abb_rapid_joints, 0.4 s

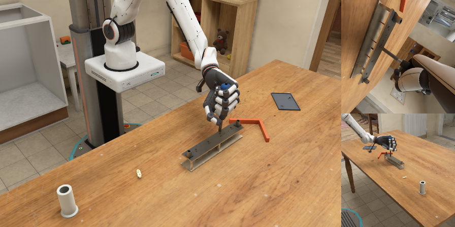R joints -9 28 116 73 -61 -106, 728 -120 169, 31 -93 -18, 92 34 -18, 0, tips 49 92 145, 29 60 90, 8 55 91, -14 51 84, -31 49 80. Torso joints 448. Base. Camera 1228 -779 717, -60 58 -55, 69 73 1
MoveAbsJ [-8.7,28.1,115.9,73.0,-60.9,-106.3], vmax, fine, tool0;
g_MoveTo 0.0;
Set_thumb [49.0,91.8,144.9];
Set_index [29.2,59.6,90.0];
Set_middle [7.7,55.3,91.3];
Set_ring [-13.6,50.8,84.3];
Set_little [-31.4,48.5,80.5];
Set_torso [448.0];
Set_base [0.0,0.0,0.0];

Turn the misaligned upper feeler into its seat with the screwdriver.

MoveAbsJ [-12.6,32.3,108.0,95.4,-71.1,-111.9], vmax, fine, tool0;
Set_thumb [49.3,92.3,144.9];
Set_index [28.6,59.6,85.1];
Set_middle [7.5,66.4,86.7];
Set_ring [-15.0,60.9,79.7];
Set_little [-31.2,54.9,71.0];
Set_base [0.0,0.1,0.0];
